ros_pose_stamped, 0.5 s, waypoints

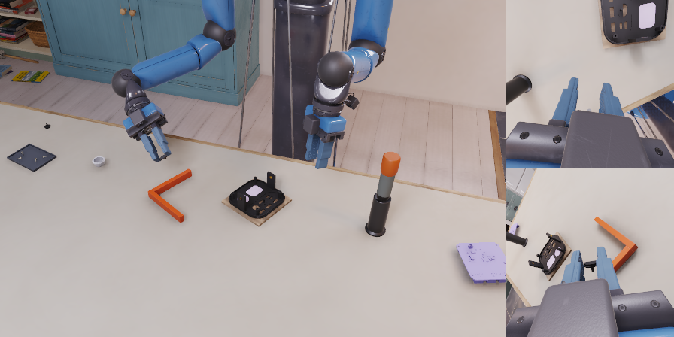R 463 -217 101, 57 67 -47, 47 -74 -48, 21. L 395 163 124, 16 -7 -99, -69 -72 -6, 33. Base. Camera 1292 293 807, -74 -24 -62, -31 95 0
right_pose: {position: {x: 0.4629, y: -0.2169, z: 0.1012}, orientation: {x: -0.850, y: -0.121, z: -0.384, w: 0.340}}
right_gripper: {position: 0.0215}
left_pose: {position: {x: 0.3947, y: 0.1634, z: 0.1243}, orientation: {x: 0.924, y: -0.373, z: 0.087, w: 0.001}}
left_gripper: {position: 0.0325}
base: {forward: 0.0000, left: 0.0000, turn_left: 0.000}

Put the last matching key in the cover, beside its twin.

right_pose: {position: {x: 0.4794, y: -0.1491, z: 0.1315}, orientation: {x: -0.731, y: 0.206, z: -0.268, w: 0.593}}
right_gripper: {position: 0.0191}
left_pose: {position: {x: 0.4318, y: 0.0559, z: 0.1323}, orientation: {x: 0.691, y: -0.703, z: 0.170, w: -0.020}}
left_gripper: {position: 0.0241}
base: {forward: 0.0002, left: -0.0002, turn_left: 0.001}
